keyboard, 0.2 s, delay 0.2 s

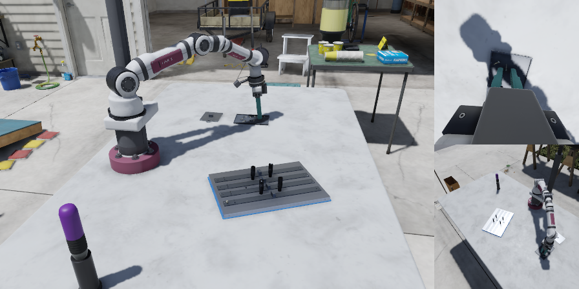R 169 571 1363, 12 99 -1, -10 0 -99, 17. Camera 1355, -1 46 89, 100 3 0

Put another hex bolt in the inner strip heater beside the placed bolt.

> f2 w1 x5
